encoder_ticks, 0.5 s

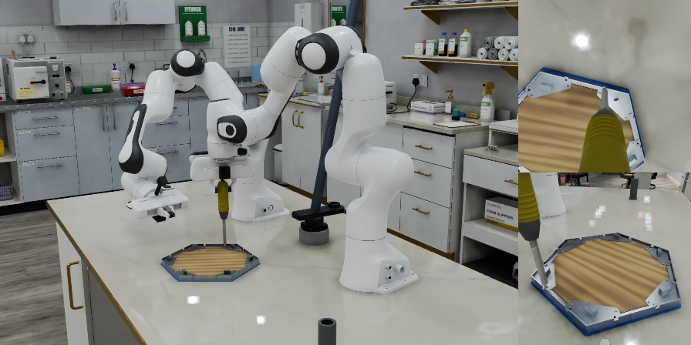R joints -61 40 53 143 47 55 28, 429 -212 105, -20 94 -26, 98 21 0, 2. L joints -20 8 81 138 -10 40 -36, 296 -75 206, -1 -3 -100, -97 26 0, 34. Camera 1062 1658 707, -45 -86 -23, -89 46 -2
1350,2503,2656,3680,2587,2672,2369,2,1817,2138,2972,3618,1936,2505,1635,34

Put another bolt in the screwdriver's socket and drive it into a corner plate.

1350,2503,2656,3680,2587,2673,2369,0,1848,2152,2941,3618,1915,2498,1651,27
